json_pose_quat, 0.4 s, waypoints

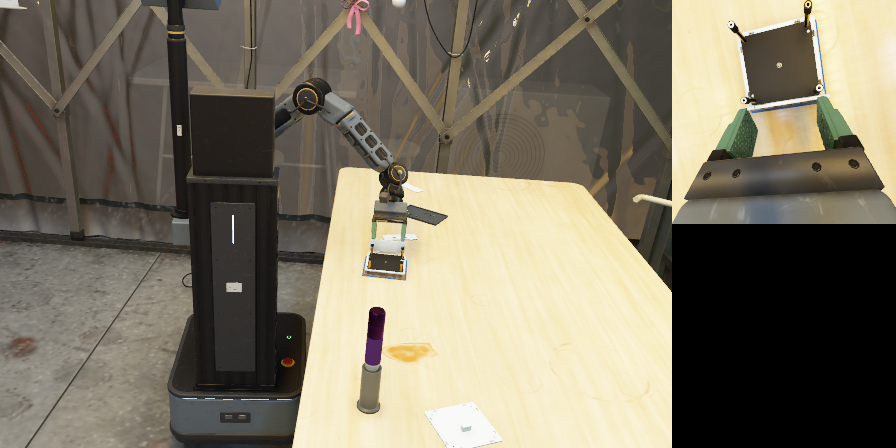R -230 -452 822, -59 9 -80, 17 99 -2, 73. Base. Camera -1890 -189 1613, 91 -6 -41, -4 -100 5
{"arm": {"position": [-0.230, -0.452, 0.822], "rotation": [0.316, -0.084, -0.945, -0.017], "gripper": 0.073}, "base": [0.000, 0.000, 0.000]}

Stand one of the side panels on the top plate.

{"arm": {"position": [-0.231, -0.452, 0.817], "gripper": 0.066}}
